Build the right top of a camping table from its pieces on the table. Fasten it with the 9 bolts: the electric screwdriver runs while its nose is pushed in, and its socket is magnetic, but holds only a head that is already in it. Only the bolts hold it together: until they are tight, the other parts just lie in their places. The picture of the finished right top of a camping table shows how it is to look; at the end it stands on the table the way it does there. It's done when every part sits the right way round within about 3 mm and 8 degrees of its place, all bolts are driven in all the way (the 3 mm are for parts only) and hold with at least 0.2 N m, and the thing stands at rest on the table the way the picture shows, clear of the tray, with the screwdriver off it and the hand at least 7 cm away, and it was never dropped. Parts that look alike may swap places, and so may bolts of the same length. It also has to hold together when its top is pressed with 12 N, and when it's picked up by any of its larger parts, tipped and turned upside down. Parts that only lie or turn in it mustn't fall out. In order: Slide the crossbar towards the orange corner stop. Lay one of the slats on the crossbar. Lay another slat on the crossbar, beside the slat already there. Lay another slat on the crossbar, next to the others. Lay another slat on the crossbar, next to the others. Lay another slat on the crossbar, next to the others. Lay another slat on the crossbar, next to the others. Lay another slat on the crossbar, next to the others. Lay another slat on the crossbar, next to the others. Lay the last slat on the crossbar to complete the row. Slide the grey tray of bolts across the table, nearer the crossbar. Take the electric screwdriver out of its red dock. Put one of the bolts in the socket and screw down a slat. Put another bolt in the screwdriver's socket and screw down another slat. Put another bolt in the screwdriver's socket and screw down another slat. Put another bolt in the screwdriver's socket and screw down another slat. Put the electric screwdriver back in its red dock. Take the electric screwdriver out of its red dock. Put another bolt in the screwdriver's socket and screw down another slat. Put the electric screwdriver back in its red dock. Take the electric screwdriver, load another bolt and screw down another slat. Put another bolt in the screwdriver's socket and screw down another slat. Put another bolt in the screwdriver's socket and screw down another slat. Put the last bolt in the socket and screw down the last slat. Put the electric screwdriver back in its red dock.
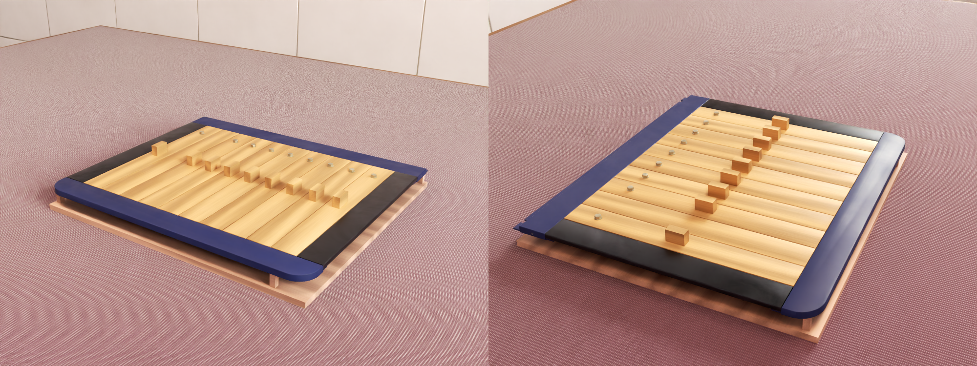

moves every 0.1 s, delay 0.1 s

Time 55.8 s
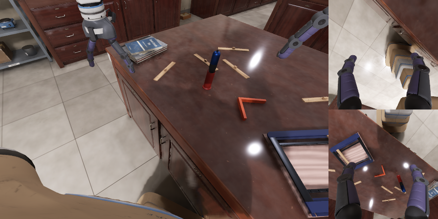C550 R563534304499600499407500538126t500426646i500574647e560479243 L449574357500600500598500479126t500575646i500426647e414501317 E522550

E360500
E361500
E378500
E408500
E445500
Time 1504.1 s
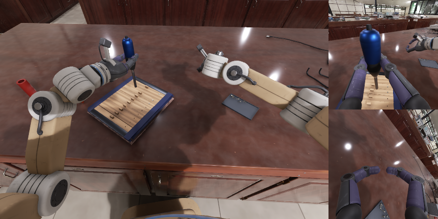C550 R555600405524547585575435515013t500485630i500514631e587572306 L473574369551519584586495449014t500491650i500461657e427599269 E492550

R547504494481507492500 Lt503451458i496564483
R544508489477506494500e490489507 Lt503451459i496564483
R540514482473502497500 Lt503451458i496564483
R534518476470499500500 Lt503451459i496564483
R524523469468495504500 Lt503451458i496564483
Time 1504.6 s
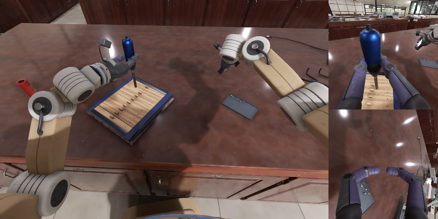C550 R581606400538573556569437536013t500485630i500514631e584569308 L473574369551519584586494449013t500491650i500461657e427599269 E492550

R512525465468491509500 Lt503451459i496564483
R500524464470488512500e492471511 Lt503451458i496564483
R492521465473487514500 Lt503451459i496564483
R487516469478487515500 Lt504451458i496564483
R486512473483488514500 Lt503451459i496564483
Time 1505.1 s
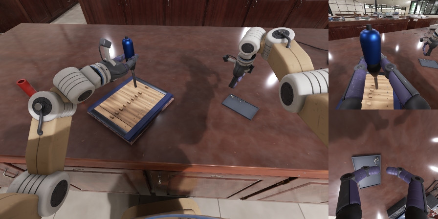C550 R585618385518596520566473570013t500485630i500514631e581559312 L473574369551519584586495449014t500491650i500461657e427599269 E492550

R487508479488491511500e498490502 Lt504451458i496564483
R490504485492494507500 Lt503451459i496564483
R494501490496497504500 Lt504451458i496564483
Lt503451459i496564483
Lt504451458i496564483
